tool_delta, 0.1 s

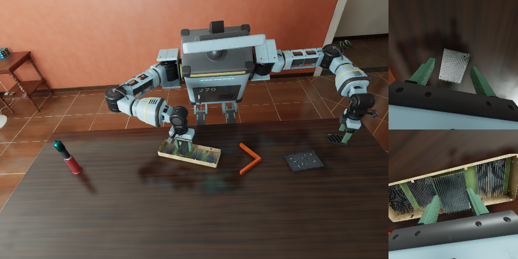R -117 837 742, 0 100 1, -95 0 31, 56. L 682 850 782, 0 100 0, -30 0 -95, 76. Base. Camera 887, -6 69 72, 100 8 0

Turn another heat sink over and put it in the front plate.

R500500506500500500489 B500500500
